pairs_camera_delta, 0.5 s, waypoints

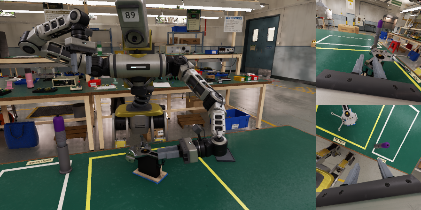R -307 -140 832, 4 100 4, -58 5 -81, 52. L 11 173 734, -99 13 -2, -5 -22 97, 26. Base. Camera 1234, -1 -96 -28

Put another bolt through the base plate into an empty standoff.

R: position x=+0 y=+0 z=+0 | L: position x=+16 y=-10 z=-4 rotation rx=+0.0 ry=+0.0 rz=+0.0 | base forward=+0 left=+0 turn_left=+0.0
